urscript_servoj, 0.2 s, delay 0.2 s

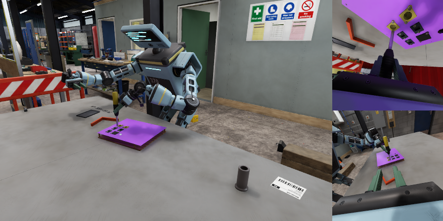R joints 94 26 -28 43 -65 101 -80, 638 -212 224, -12 96 -24, 99 12 0, 30. L joints 74 40 -41 110 57 -67 6, 596 148 136, 54 -50 -68, 68 73 0, 30. Torso joints 370. Base. Camera 1184 1174 523, -66 -68 -32, -71 70 0
servoj([1.6471, 0.4501, -0.4851, 0.7507, -1.1351, 1.7651, -1.3999]) # right
rq_move(184) # right
servoj([1.2964, 0.6932, -0.7082, 1.9132, 0.9890, -1.1690, 0.1049]) # left
rq_move(186) # left
set_torso([0.370])
set_base([0.000, 0.000, 0.0000])

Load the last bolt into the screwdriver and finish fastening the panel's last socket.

servoj([1.6492, 0.4487, -0.4858, 0.7463, -1.1358, 1.7657, -1.4015]) # right
servoj([1.2931, 0.6911, -0.7132, 1.9052, 0.9886, -1.1684, 0.0998]) # left
rq_move(254) # left
